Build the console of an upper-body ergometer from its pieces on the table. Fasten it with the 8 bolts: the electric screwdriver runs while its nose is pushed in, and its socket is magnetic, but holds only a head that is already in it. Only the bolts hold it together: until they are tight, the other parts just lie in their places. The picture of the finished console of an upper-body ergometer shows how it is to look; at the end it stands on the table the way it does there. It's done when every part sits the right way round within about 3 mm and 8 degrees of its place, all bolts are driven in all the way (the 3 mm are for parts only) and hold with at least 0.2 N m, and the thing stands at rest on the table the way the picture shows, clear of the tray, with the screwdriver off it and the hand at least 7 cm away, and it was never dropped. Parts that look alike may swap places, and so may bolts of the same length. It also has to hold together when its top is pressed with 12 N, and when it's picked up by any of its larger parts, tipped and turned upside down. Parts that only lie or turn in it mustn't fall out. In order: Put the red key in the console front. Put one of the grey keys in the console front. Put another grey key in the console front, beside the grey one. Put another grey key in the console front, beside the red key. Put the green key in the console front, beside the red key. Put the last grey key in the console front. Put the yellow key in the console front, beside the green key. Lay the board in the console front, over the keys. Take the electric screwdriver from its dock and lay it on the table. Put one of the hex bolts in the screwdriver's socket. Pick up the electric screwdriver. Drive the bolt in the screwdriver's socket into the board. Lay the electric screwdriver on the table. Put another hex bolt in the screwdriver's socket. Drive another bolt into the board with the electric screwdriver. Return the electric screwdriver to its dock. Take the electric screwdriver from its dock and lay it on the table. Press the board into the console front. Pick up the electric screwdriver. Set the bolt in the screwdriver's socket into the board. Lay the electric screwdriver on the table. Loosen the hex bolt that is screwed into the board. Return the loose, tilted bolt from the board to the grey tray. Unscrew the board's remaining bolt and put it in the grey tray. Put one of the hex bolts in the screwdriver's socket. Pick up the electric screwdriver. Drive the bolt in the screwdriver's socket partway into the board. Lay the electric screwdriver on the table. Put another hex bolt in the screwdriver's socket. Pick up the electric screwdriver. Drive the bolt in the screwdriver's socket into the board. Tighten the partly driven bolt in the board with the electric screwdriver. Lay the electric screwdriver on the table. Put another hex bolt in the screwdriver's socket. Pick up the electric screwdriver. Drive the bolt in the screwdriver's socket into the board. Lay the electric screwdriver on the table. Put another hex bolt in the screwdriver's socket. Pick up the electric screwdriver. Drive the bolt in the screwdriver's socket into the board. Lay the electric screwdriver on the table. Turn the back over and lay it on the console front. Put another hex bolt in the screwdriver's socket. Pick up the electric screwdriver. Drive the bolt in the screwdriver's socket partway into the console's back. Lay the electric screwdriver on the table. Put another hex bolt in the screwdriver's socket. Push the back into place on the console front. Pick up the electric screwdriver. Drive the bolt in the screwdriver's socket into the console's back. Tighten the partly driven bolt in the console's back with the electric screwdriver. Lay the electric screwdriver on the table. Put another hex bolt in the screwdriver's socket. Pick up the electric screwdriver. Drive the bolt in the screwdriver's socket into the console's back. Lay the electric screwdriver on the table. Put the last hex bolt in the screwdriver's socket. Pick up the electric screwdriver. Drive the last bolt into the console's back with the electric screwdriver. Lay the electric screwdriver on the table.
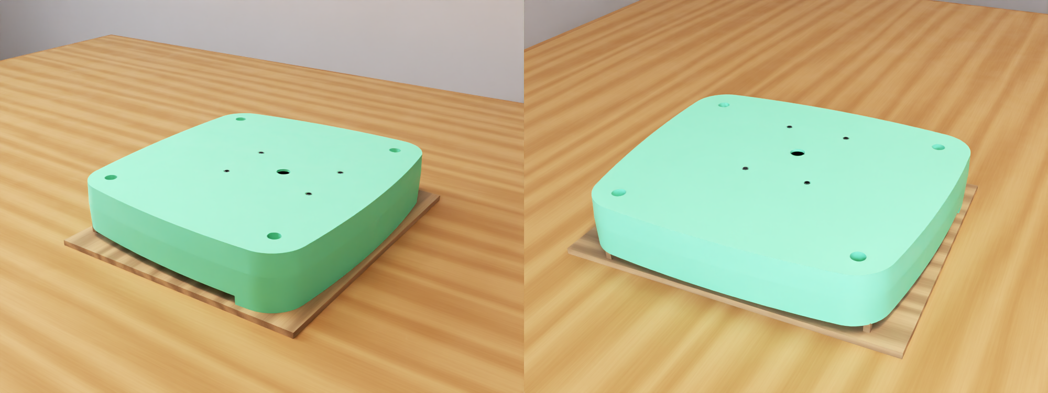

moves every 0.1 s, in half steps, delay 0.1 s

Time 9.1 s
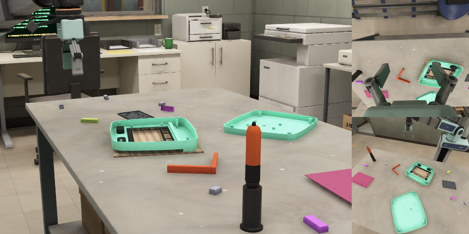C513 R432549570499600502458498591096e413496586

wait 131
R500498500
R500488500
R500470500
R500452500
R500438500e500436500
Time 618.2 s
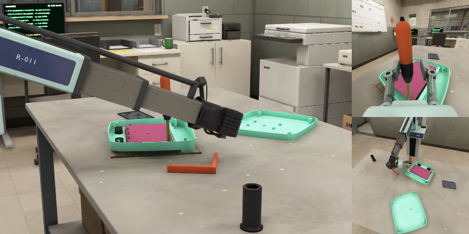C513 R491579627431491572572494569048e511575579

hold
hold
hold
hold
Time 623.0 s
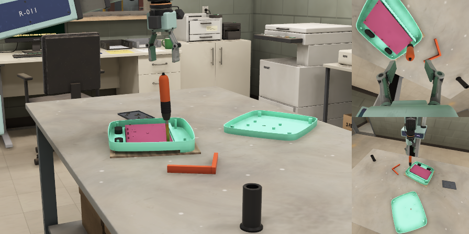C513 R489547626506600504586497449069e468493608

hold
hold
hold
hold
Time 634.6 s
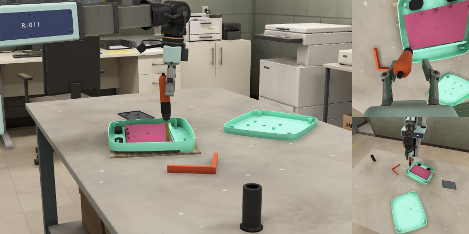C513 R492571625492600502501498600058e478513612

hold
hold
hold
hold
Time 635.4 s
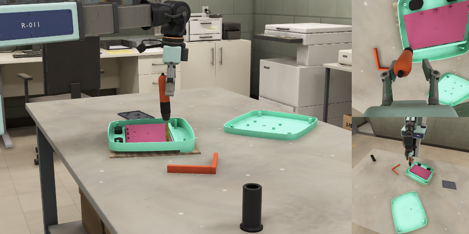C513 R492571625492600502501498600058e478513612

hold
hold
hold
hold
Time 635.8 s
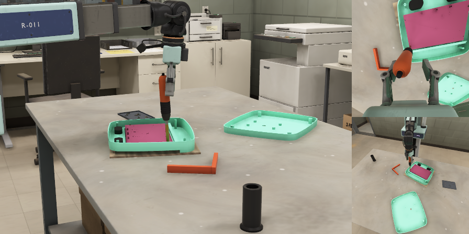C513 R492571625492600502501498600058e478513612

hold
hold
hold
hold
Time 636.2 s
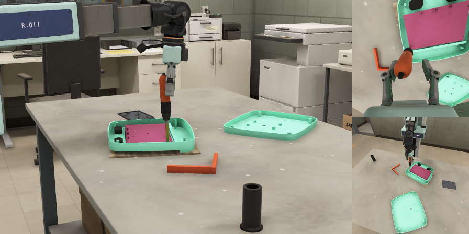C513 R492571625492600502501498600058e478513612

hold
hold
hold
hold
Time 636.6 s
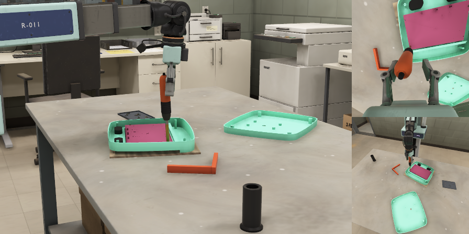C513 R492571625492600502501498600058e478513612

hold
hold
hold
hold
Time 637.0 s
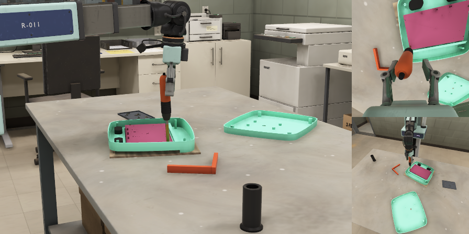C513 R492571625492600502501498600058e478513612

hold
hold
hold
hold
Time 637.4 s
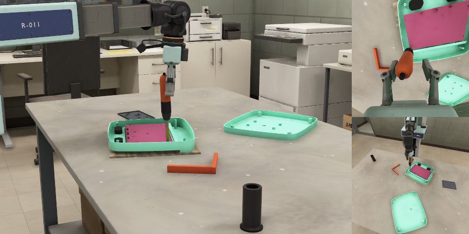C513 R492571625492600502501498600058e478513612

hold
hold
hold
hold
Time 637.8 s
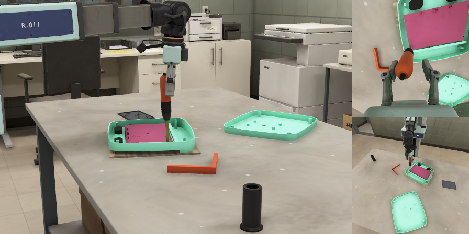C513 R492571625492600502501498600058e478513612

hold
hold
hold
hold
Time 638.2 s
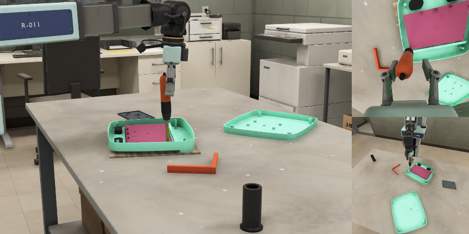C513 R492571625492600502501498600058e478513612

hold
hold
hold
hold
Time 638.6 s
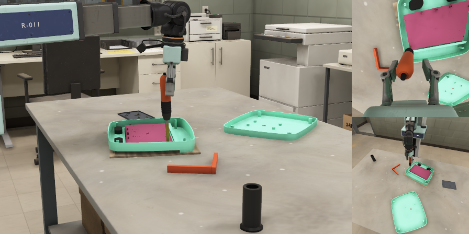C513 R492571625492600502501498600058e478513612

hold
hold
hold
hold
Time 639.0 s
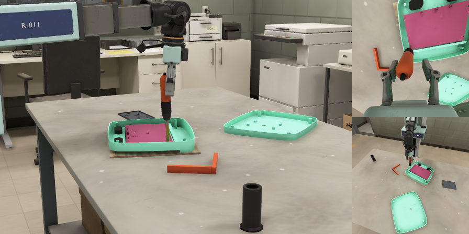C513 R492571625492600502501498600058e478513612

hold
hold
hold
hold
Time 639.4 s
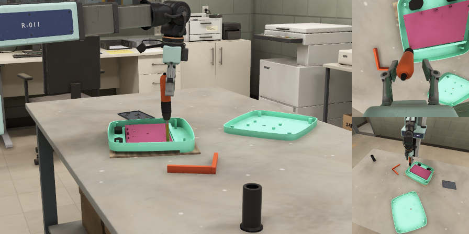C513 R492571625492600502501498600058e478513612

hold
hold
hold
hold
